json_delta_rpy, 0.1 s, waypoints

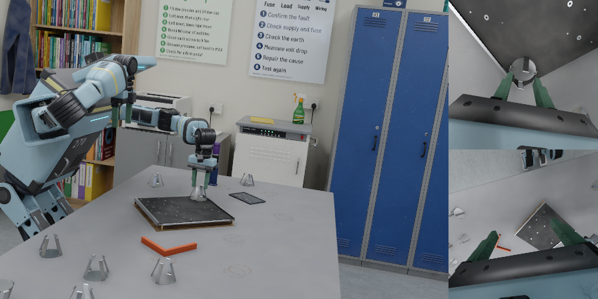R 367 -228 353, 1 0 -100, 0 100 0, 110. L 628 18 91, -1 0 -100, -99 13 1, 43. Base. Camera 1062 -1913 649, -17 97 -20, 97 20 11

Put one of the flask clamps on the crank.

{"left": {"position": {"x": 0.1, "y": 0.1, "z": -3.1}, "rotation": {"roll": 0.0, "pitch": -0.1, "yaw": 0.5}, "grip": 0.30}}
